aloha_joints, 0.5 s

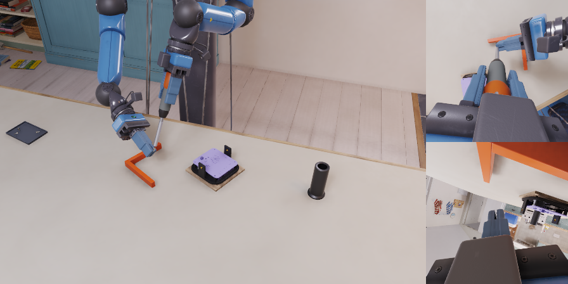R joints -21 9 56 82 -34 51, 524 91 81, 46 78 -43, -85 26 -45, 2. L joints -11 -8 122 4 -87 -36, 458 129 229, 42 -15 -89, -69 -69 -21, 37. Torso joints 795. Base. Camera 1297 530 807, -74 -24 -62, -31 95 0
[-0.187, -0.148, 2.135, 0.067, -1.527, -0.632, 0.39, -0.373, 0.157, 0.970, 1.434, -0.587, 0.897, 0.02, 0.795, 0.000, 0.000, 0.000]

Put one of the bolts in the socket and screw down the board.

[-0.190, -0.148, 2.115, 0.062, -1.499, -0.925, 0.29, -0.373, 0.157, 0.971, 1.434, -0.587, 0.897, 0.03, 0.795, 0.000, 0.000, 0.000]
